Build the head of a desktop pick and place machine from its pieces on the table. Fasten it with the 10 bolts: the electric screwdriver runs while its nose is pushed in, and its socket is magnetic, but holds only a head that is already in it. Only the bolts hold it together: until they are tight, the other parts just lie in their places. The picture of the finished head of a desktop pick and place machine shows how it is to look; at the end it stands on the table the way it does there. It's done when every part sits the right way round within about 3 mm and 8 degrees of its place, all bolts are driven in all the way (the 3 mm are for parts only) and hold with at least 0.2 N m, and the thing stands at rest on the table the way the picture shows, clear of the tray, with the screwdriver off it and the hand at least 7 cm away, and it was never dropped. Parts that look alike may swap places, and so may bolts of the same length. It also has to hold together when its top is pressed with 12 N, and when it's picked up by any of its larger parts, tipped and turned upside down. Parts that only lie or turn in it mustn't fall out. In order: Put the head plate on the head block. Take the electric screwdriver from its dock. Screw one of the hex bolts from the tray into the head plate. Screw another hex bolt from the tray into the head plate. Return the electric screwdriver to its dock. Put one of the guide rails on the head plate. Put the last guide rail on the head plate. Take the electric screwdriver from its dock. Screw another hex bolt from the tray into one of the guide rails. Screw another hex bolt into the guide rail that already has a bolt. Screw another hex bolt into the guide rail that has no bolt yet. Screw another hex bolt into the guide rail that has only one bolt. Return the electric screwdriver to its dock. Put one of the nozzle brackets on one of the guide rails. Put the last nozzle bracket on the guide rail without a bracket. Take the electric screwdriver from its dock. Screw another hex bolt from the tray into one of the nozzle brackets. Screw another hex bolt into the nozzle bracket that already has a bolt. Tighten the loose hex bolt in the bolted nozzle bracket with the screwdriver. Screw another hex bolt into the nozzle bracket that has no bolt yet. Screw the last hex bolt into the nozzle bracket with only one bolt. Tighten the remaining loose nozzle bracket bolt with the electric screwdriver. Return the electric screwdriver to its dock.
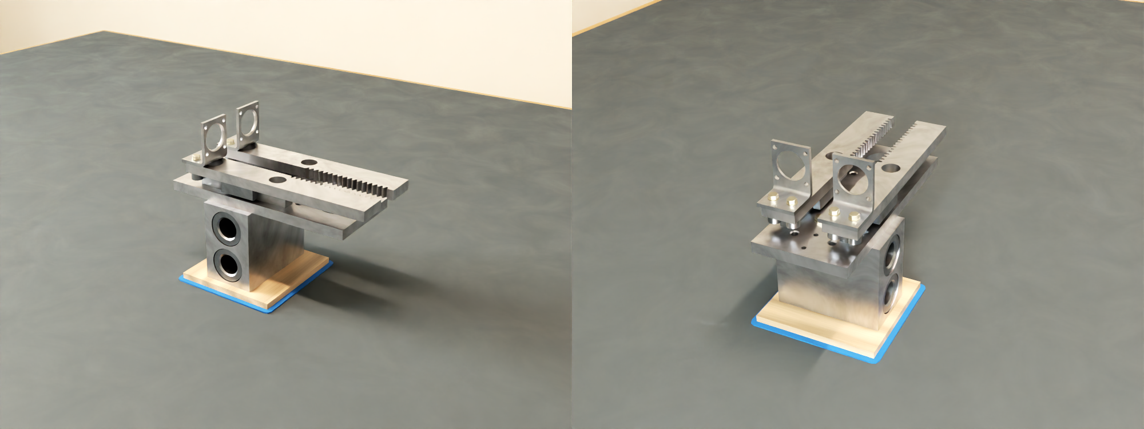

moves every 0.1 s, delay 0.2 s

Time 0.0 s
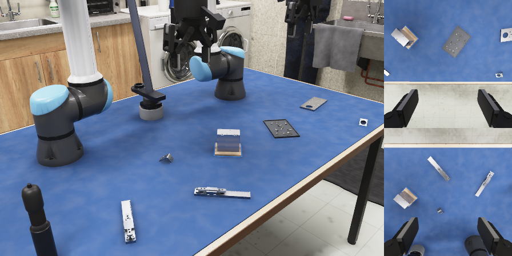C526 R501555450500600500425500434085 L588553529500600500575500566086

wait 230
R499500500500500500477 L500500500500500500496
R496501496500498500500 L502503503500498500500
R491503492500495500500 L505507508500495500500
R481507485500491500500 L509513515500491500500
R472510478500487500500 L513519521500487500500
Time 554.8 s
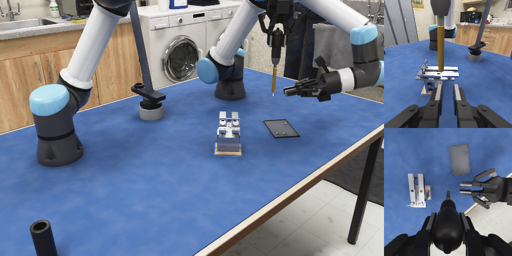C526 R565558518501600501600499494035 L584598522403523506505499600015

R469508477501500501500 L507507508506492492500
R469508477 L503509509507490491500
R469507477 L502510509508489490500
R469508478501500500500 L502509510508489489500
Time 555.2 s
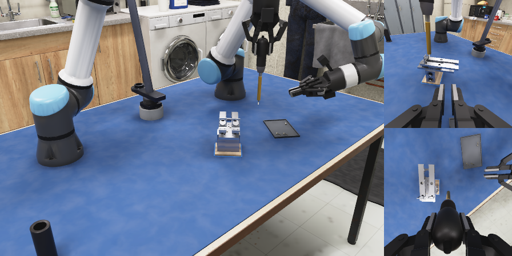C526 R551562508500600503600500494035 L587601525406533497493490599010

R471510479 L501509511508489488500
R478513483500500501500 L502510511508489488500
R485516488 L502510510508489489500
R492518494 L502510510508489489500
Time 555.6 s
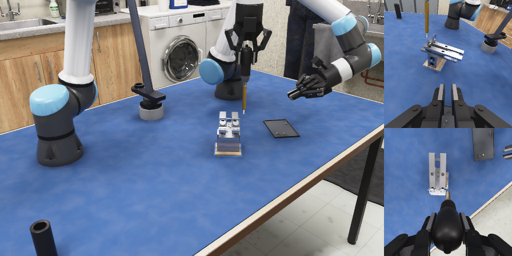C526 R539567499500600504600500494035 L588605530413548487475481595010

R497518498500500500500 L502510511509488488500
R499514500 L502510511508489489500
R500509500 L501509510508489489500
R500503500 L502509510508489489500
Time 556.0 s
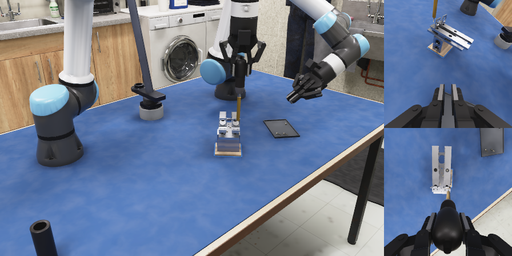C526 R537575497499600504600501494035 L589610534425563480456474586010

L502510511508489489500
R500499500 L502510511509489489500
L502510511509489489500
L502509511508489489500
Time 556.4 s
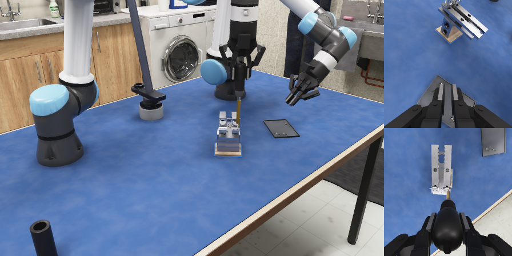C526 R537576497499600504600501494035 L590614539439576477438472573010

L502510511508489488500
L502510511508489489500
L502509511508489489500
L502509511509489489500
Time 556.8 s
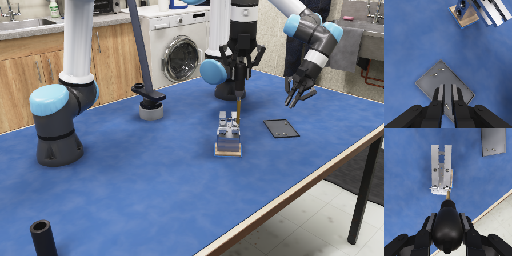C526 R537576497499600504600501494035 L591619544456587478422475558010

L502510511509489489500
L502510511508489490500
L502509511508489489500
L501509512509489489500
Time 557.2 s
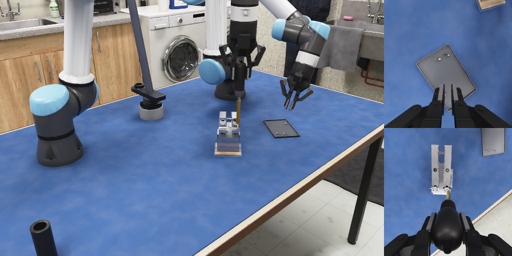C526 R537576497499600504600501494035 L592623549473595484411482541010

L502509512509490490500
L502509511508490490500
L502510510508490490500
L501511508506492491500
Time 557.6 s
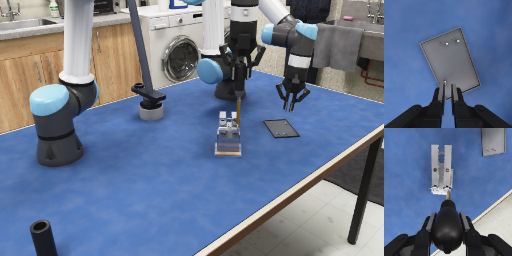C526 R537576497499600504600501494035 L593627554490599493403492524010

L501513506504494494500
L500514504503497497500
L500513502
L500510500500500499500
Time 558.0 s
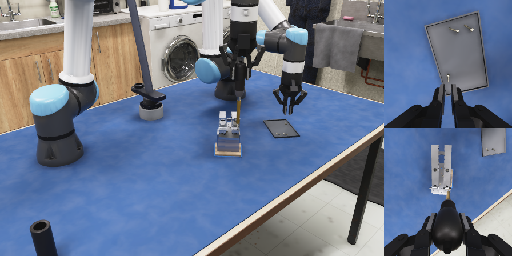C526 R537576497499600504600501494035 L593633556499600500401499514010

L500507500
hold
L500500500500500500500
hold
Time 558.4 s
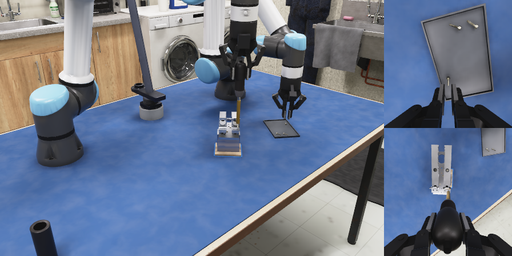C526 R537576497499600504600501494035 L593636557500600500401500514010

hold
hold
hold
hold
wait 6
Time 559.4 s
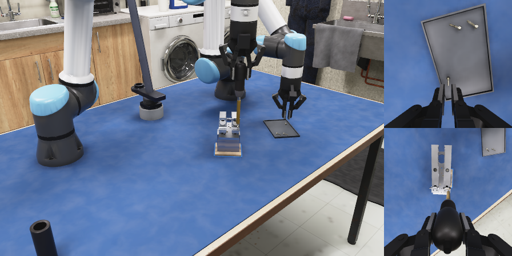C526 R537576497499600504600501494035 L593636557500600500401500514010

hold
hold
hold
hold
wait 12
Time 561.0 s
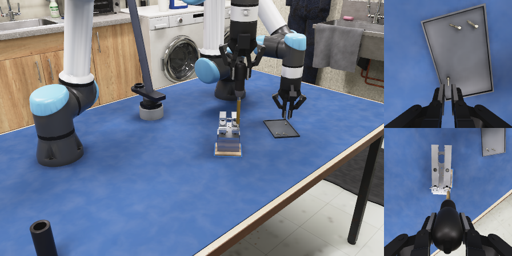C526 R537576497499600504600501494035 L593636557500600500401500514010

hold
hold
hold
hold
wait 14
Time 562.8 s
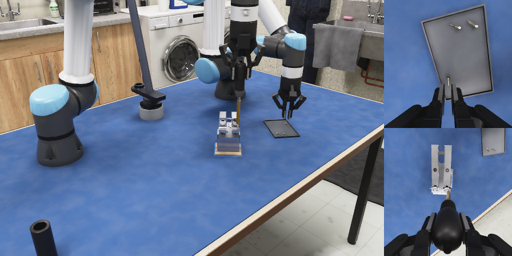C526 R537576497499600504600501494035 L593636557500600500401500514010

hold
hold
hold
hold
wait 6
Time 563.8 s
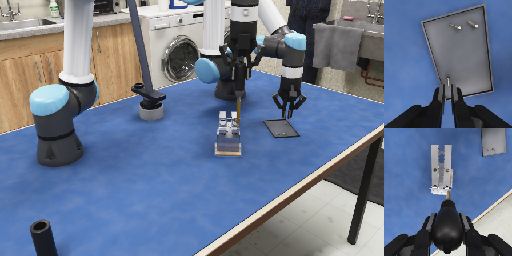C526 R537576497499600504600501494035 L593636557500600500401500514010

hold
hold
hold
hold
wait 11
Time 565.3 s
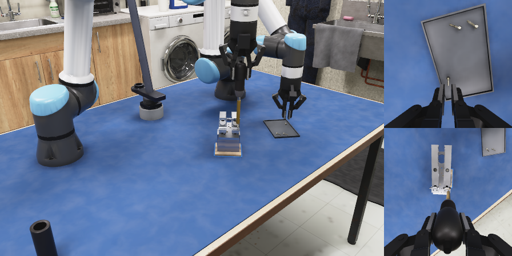C526 R537576497499600504600501494035 L593636557500600500401500514010

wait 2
L500501500
L500503499
R499500500500500499500 L500506499500499500500
R499501500 L499509499
R500502500 L499511499500499500500
R500503500 L500508499
